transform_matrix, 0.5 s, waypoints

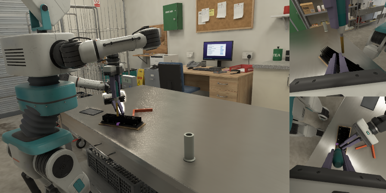R 364 -132 187, 0 1 -100, 98 18 0, 30. L 397 -122 67, -45 -77 -46, -86 51 0, 12. Base. Camera -490 -983 472, 77 59 -25, 59 -80 -6
right matrix: -0.179 0.984 0.002 0.364 0.984 0.179 0.006 -0.132 0.005 0.003 -1.000 0.187; gripper: 0.030
left matrix: -0.233 -0.860 -0.453 0.397 -0.392 0.510 -0.766 -0.122 0.890 -0.001 -0.456 0.067; gripper: 0.012
base: 0.000 0.000 0.000

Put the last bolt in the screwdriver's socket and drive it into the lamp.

right matrix: -0.178 0.984 0.001 0.430 0.984 0.178 0.002 -0.158 0.002 0.001 -1.000 0.173; gripper: 0.000
left matrix: -0.235 -0.861 -0.451 0.397 -0.403 0.509 -0.761 -0.121 0.884 0.003 -0.467 0.062
